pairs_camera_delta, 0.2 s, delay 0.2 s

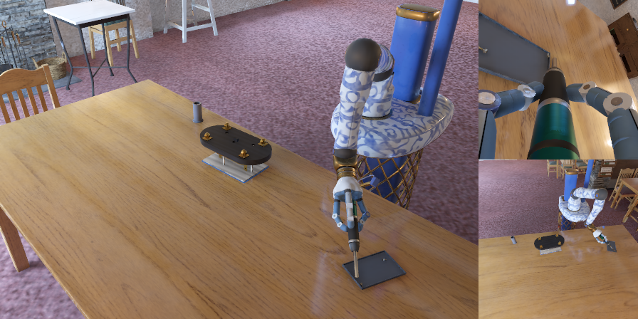R 320 191 1260, -5 86 -51, -95 -20 -23, 21, tips 0 -25 145, 15 8 146, -12 6 146. Base. Camera 933, 0 -84 -54

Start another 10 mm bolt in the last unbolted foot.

position x=+3 y=+11 z=+21 rotation rx=-7.5 ry=+2.7 rz=-1.6 grip=-2 thumb thumb_x=-2 thumb_y=+33 thumb_z=-19 index index_x=-30 index_y=-22 index_z=-26 middle middle_x=+29 middle_y=-24 middle_z=-27 | base forward=+0 left=+0 turn_left=+0.0
